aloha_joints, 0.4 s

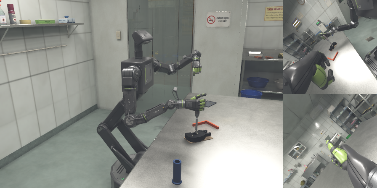R joints 6 20 -7 117 1 -24 108, 557 -195 254, 71 70 5, 69 -72 10, 0, tips 65 95 80, 22 40 72, 5 39 72, -11 37 70, -28 42 72. L joints 42 63 -12 100 115 -95 -48, 404 303 286, 4 -21 -98, -17 96 -21, 4, tips 18 -33 106, 18 -61 108, 7 -44 74, -10 -41 66, -21 -39 60. Torso joints 395. Base. Camera 695 -1679 749, -35 89 -30, 93 36 -2
[0.725, 1.096, -0.205, 1.741, 2.008, -1.657, -0.829, 0.04, 0.018, -0.033, 0.106, 0.018, -0.061, 0.108, 0.007, -0.044, 0.074, -0.010, -0.041, 0.066, -0.021, -0.039, 0.060, 0.098, 0.353, -0.115, 2.042, 0.013, -0.427, 1.877, 0.00, 0.065, 0.095, 0.080, 0.022, 0.040, 0.072, 0.005, 0.039, 0.072, -0.011, 0.037, 0.070, -0.028, 0.042, 0.072, 0.395, 0.000, 0.000, 0.000]

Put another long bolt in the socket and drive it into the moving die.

[0.724, 1.097, -0.205, 1.742, 2.008, -1.657, -0.829, 0.04, 0.017, -0.034, 0.106, 0.019, -0.060, 0.108, 0.007, -0.044, 0.074, -0.010, -0.041, 0.067, -0.021, -0.039, 0.060, 0.094, 0.353, -0.117, 2.036, 0.011, -0.422, 1.873, 0.00, 0.064, 0.095, 0.080, 0.022, 0.041, 0.069, 0.005, 0.040, 0.068, -0.011, 0.038, 0.066, -0.028, 0.042, 0.070, 0.395, 0.000, 0.000, 0.000]
